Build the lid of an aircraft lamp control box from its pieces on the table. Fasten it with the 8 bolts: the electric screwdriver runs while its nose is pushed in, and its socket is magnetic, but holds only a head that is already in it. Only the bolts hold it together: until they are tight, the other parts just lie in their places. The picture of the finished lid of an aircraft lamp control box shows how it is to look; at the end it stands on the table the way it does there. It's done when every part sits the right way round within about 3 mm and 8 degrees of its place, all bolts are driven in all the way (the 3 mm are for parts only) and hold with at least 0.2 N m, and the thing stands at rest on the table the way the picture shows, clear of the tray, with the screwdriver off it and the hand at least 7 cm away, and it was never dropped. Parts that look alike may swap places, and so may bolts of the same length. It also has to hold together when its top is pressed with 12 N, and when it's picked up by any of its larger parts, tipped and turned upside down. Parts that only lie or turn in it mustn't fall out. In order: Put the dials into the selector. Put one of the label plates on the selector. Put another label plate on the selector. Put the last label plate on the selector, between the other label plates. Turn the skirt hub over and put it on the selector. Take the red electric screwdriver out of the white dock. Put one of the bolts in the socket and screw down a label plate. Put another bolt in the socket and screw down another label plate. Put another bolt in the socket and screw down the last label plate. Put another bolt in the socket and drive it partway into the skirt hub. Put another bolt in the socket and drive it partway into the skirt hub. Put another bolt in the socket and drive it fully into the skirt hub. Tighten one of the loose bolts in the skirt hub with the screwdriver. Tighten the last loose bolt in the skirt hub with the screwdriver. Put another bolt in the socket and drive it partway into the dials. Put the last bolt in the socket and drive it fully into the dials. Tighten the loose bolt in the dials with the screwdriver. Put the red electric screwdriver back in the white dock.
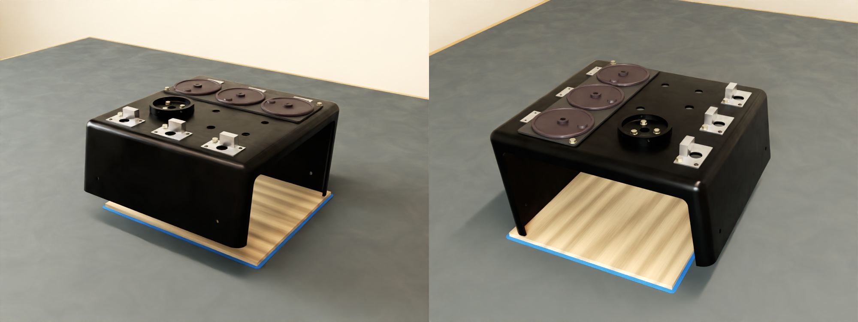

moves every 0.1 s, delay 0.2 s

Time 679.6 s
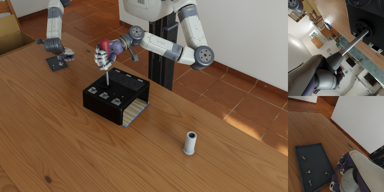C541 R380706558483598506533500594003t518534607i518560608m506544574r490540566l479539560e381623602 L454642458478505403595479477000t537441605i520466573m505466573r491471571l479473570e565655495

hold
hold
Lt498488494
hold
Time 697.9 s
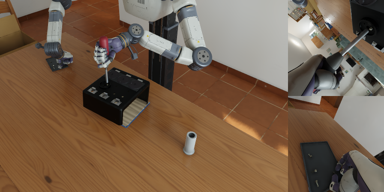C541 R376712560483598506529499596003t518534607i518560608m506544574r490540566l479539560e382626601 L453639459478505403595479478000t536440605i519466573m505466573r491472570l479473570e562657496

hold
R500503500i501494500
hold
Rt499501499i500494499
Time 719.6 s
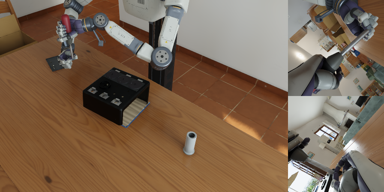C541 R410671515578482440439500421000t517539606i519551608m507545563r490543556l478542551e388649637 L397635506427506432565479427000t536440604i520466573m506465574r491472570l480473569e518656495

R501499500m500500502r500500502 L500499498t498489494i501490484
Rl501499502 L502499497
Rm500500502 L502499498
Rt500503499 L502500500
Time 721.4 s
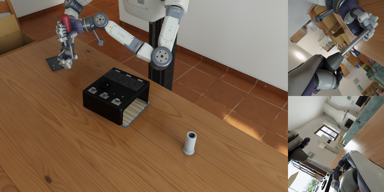C541 R410671515578482440439500421000t517539606i519551607m507545563r490543556l478542551e388649637 L397634506427506432565479427000t536440605i519466573m505465574r491472570l479473569e518656494

Ri501495497 L500494504
Rt501505498
R500501501t501505498i501496498
hold
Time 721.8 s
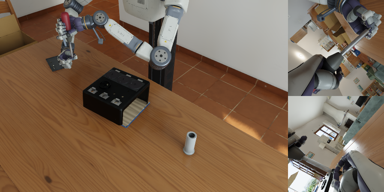C541 R410671515578482440439500421000t517540606i519550607m507545563r490543556l478542551e388649637 L397632507427505432566479428000t536440605i519466573m505465574r491472570l479473569e517655494

hold
hold
hold
hold
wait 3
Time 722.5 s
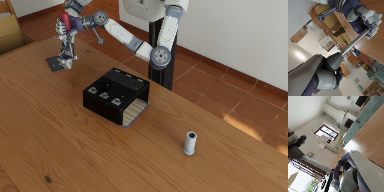C541 R410671515578482440439500421000t517540606i520550607m507545563r490543556l478542551e388649637 L397632507427505432566479428000t536440605i519466573m505465574r491472570l479473569e516655494

Ll498487478
hold
Lr498487478
hold
hold
hold
Lt499489494m501492477
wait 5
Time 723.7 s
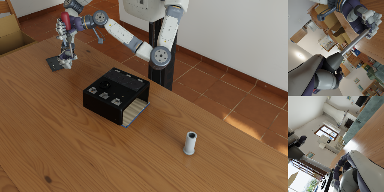C541 R410671515578482440439500421000t517540606i520550607m507545563r490543556l478542551e388649637 L397632507427505432566479428000t536441605i519466573m506465574r491472570l479473569e516655494

hold
Lr499486478
Lt498488493
R499500501 L502498499
R496501504t501501498i500501499m500499503r500499502l500499501 L504497497501499499500
R491502508501501497500t500496500i499507500m500500506r500499505l501499504 L509496492501497499500
R487505511502502492500t500493500i499510501m500498508r500498509l501498505 L517497485501494500500
R486507514503504487500i498508501m500499508r500498507l501498507 L526498478500491500500
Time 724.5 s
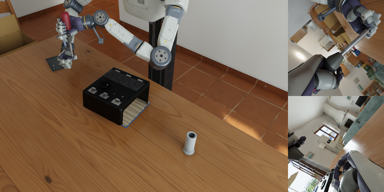C541 R409672516578482440439500421000t518540606i520550607m507544564r490543556l478542551e387649637 L398631506427505432566479428000t536440605i519466573m506465574r492472570l479473569e517655494

R486509515504505481500m499500505 L533500472500488499500
R487509515506506476500r500500502 L538502468501486499500
R489510513507507473500r500500501 L540503465501485500500
R490509513507507473500m500500501 L540503465501485500500l498486478
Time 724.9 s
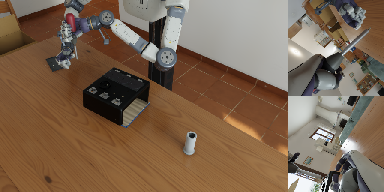C541 R403674521571472435437514424002t517534606i518560608m507543573r490540565l479539559e388649642 L408631498435505424574479436000t536440605i519466573m506465574r492472570l479473569e524656493

R491509513506507472500 L540504465501485499500
R491508513506507472500e505499515 L540504465501485499500t497488494m500492477e531505504
R491508513507507472500 L540503465500485499500
R490508513507507472500 L540504466500485500500
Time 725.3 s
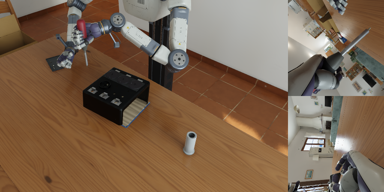C541 R398677526550455426441546433003t518534606i518560608m506543574r490540566l479539559e391650649 L425633483452506413585479452000t536440605i519466573m506465574r492472570l480473569e537658493

R491509513505508472500 L536505469501486500500t498488493i501491483r498487478
R491508512504508473500 L530507473501488500500
R492507512503509472500 L522508480501491499500
R492506511501509472500 L514510487501494499500
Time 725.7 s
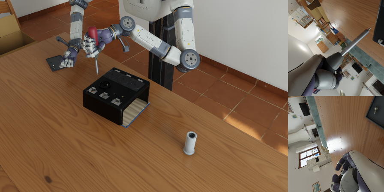C541 R393680530522448418458571443003t518534606i518560608m506543574r490540566l479539559e393650655 L441634469470506405593479469000t536441606i519466573m505465574r491472570l480473569e550659494

R493506512500510472500 L507509495
R492506511500510473500 L502508499
R493506511500510473500 L500503500
R492506511500510472500 L500501500t498488492
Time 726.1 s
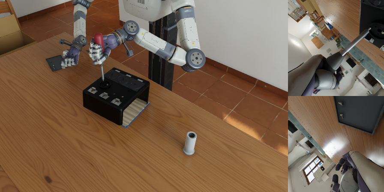C541 R388683535490447415483585449003t518534606i518560608m506543574r490540566l479539559e396651661 L448638463478506403595479477000t536441605i519466573m505465574r491472570l480473569e555659496

R492505511500511472500 L500500500
R492505510499511473500
R492505510499511473500e494491504
R491504510499511472500
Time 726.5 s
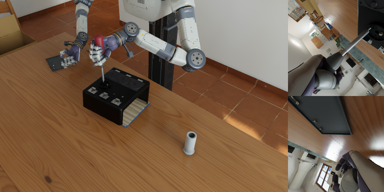C541 R383685539459458419510586450003t518534606i518560608m506543574r490540566l479539559e397651664 L448639463478506403595479478000t536440604i519466573m505465574r491472570l480473569e556660496

R491503510499511473500 Lt498489494
R492504509499511473500
R491504509498512473500
R491504509497513474500
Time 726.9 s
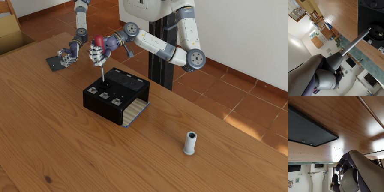C541 R378688544434478428534577446003t518534606i518560608m506543574r490540566l479539559e395647666 L448640463478506403595479478000t536440604i519466573m505465574r491472570l480473569e556660496

R490504509497514474500 Li502491484
R490503508497514474500
R490502508497514474500
R490503509497514475500
